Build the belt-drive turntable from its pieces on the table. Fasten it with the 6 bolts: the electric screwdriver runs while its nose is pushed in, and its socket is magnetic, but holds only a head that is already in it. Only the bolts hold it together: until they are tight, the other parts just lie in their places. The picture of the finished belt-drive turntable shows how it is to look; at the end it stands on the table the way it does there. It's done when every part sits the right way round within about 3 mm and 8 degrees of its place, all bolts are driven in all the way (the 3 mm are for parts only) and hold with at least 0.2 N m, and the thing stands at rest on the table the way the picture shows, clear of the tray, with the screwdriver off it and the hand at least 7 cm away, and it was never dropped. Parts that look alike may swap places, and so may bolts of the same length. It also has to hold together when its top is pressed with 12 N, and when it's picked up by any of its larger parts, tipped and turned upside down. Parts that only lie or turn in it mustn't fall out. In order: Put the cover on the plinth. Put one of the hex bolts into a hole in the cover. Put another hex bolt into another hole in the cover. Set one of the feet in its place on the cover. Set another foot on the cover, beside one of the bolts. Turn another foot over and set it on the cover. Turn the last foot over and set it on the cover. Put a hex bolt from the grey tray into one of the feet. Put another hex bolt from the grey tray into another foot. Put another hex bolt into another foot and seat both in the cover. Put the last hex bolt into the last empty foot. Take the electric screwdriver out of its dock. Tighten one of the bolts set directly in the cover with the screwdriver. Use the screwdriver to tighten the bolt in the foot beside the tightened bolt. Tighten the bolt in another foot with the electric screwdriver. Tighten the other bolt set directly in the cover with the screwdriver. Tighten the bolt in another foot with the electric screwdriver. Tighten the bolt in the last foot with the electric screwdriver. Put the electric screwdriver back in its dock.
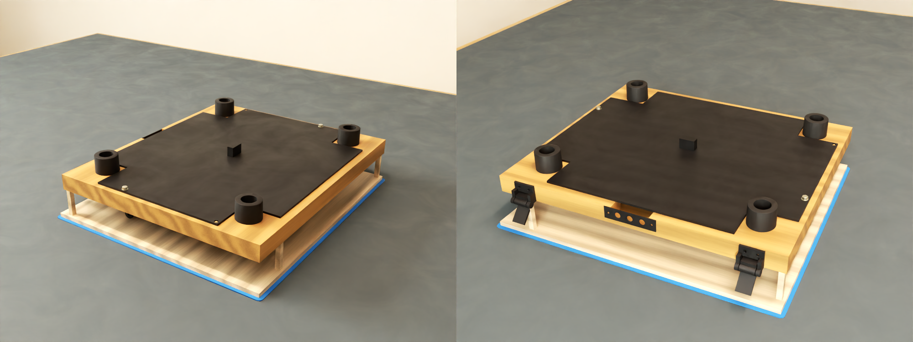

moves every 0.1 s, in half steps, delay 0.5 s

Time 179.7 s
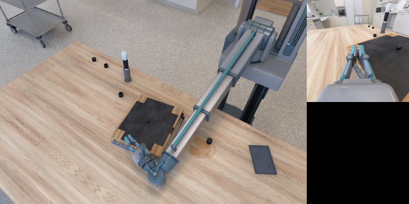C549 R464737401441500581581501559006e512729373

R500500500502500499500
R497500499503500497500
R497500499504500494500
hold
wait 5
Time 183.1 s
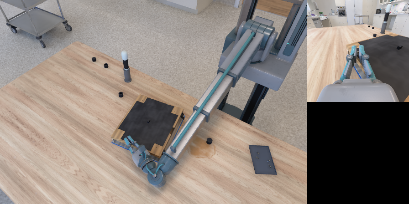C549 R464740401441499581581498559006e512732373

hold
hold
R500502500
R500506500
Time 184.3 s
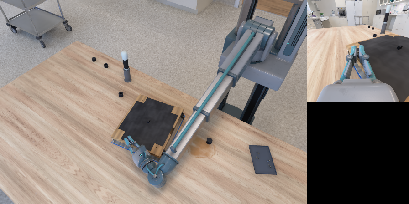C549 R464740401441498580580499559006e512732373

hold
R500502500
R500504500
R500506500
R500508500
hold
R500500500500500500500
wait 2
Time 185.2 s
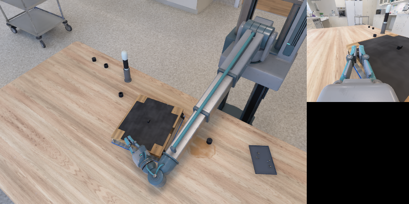C549 R464740401441498580580499559006e512732373

hold
hold
hold
hold
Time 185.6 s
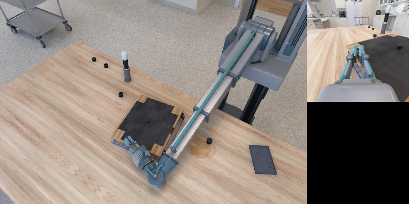C549 R464740401441497580580499559006e512732373

R500502500
R500504500
R500508500
hold
R500500500500500500500
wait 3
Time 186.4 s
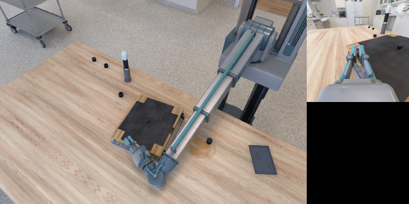C549 R464740401441497580580499559006e512732373

hold
hold
hold
hold
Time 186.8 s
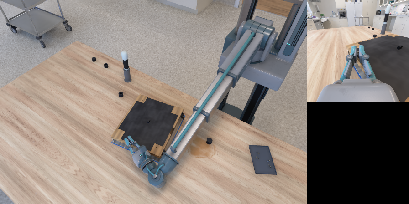C549 R464740401441497580580499559006e512733373

R500498500
R500496500
hold
hold
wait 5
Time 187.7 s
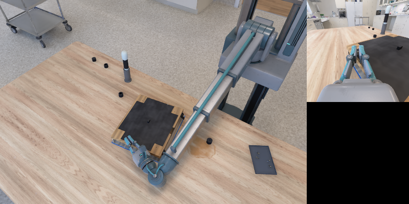C549 R464739401441497580580499559006e512732373

hold
R500498500497500499500
R499496503493502498500
R497496503490502497500
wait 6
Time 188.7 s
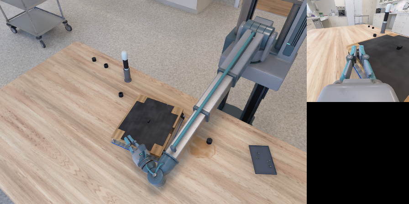C549 R464739401441500581581500559006e512730373

hold
R501500502502500499500
R501500502503500497500
R499500503505500496500
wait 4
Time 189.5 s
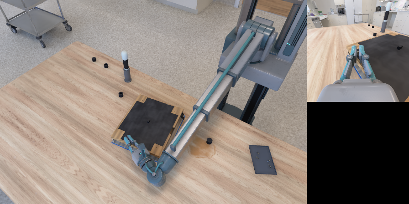C549 R464739401441501581581500559006e512729373

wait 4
R501498497498500505500
R501498497496500508500
hold
hold
hold
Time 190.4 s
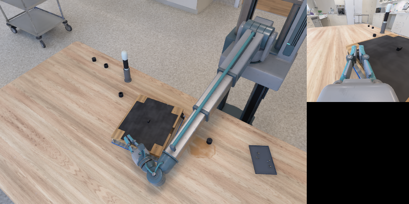C549 R464739401441500581581498559006e511730373

hold
hold
hold
hold
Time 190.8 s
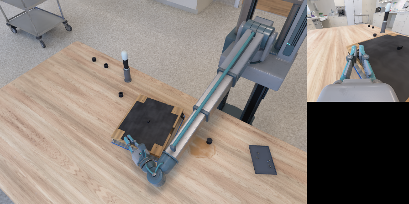C549 R464738401441500581581501559006e512730373

hold
R500500500501500497500
R500500500502500495500
hold
R498500501501500496500
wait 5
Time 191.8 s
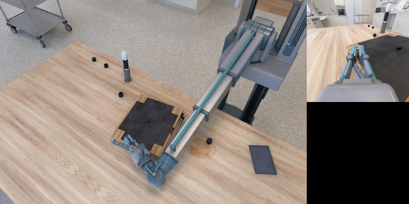C549 R464738401441500581581499559006e512730373

hold
R500502500
R500506500
R500510500
R500510500
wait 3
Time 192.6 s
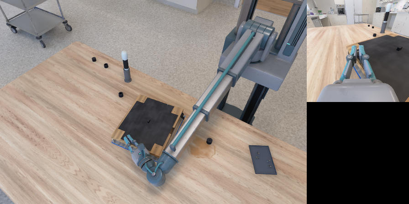C549 R463738401441501581581498559006e511729373

hold
hold
hold
hold
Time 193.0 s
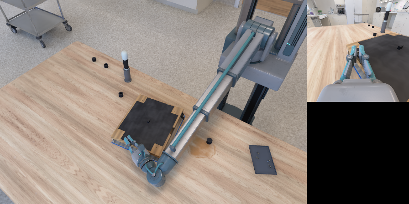C549 R463740401441501581581498559006e511731373

hold
hold
R502502499
R502504499
R500506500
hold
R500502500
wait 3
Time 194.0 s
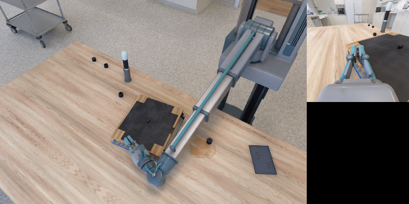C549 R464740401441501581581499559006e511731373

hold
hold
hold
R500500500500500500515
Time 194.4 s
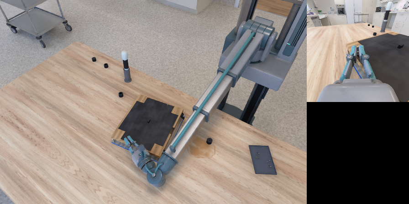C549 R464741401441501581581498559006e511731373

R500500500500500500505
hold
hold
hold
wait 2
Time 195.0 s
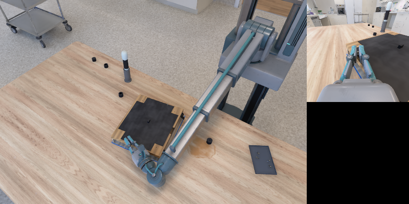C549 R464741401441501581581498559006e511731373

hold
hold
hold
hold
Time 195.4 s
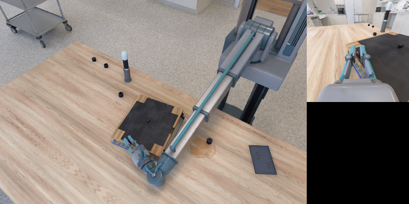C549 R464741401441501581581498559011e511731373

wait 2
R500496500500500500519
R500486500
R500480500
R501480502
R501484502
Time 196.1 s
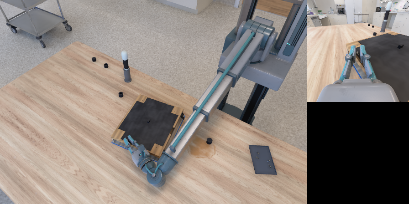C549 R464741401441501581581498559011e511731373

hold
hold
hold
hold
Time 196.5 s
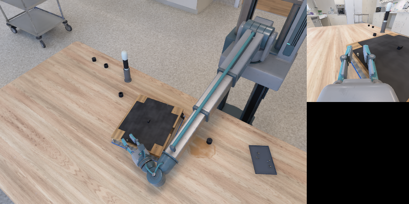C549 R464739401441501581581498559030e511730373

hold
hold
hold
hold
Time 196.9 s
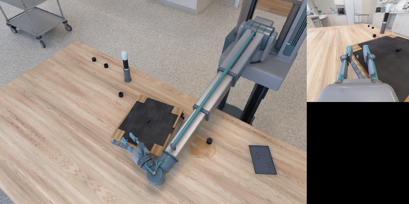C549 R464737401441501581581498559030e512728373

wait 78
R500494500493500505500
R500482500485502512512
R499474504473504520500
R498472511460508529500
R495474523451510535500
R491474533446514539500
R490480538446518539500
R491488535447520540500
R493492532447522540500
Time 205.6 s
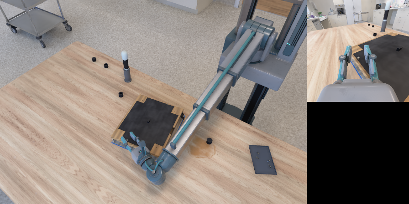C549 R464734401442504581581508558041e511724373

R494494532448524540500
R492494537448528540500
R491496539450530539500
R488498545451534541500
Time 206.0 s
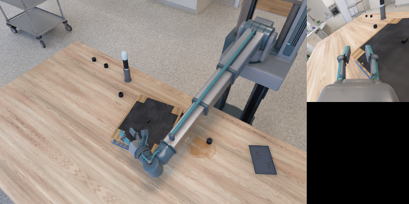C549 R462730406446517583580542544042e509714378

R486498550453536540500
R485498554455538540500
R487498558456538537500
R487500564458540536500
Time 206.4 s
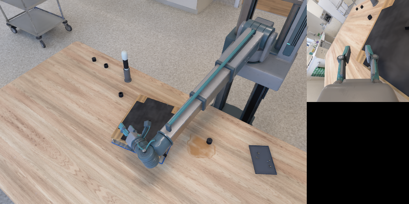C549 R461729412452530582570570515042e505706383

R486502569458544536500
R485502571460546538500
R485502571462548537500
R488502566464548536500
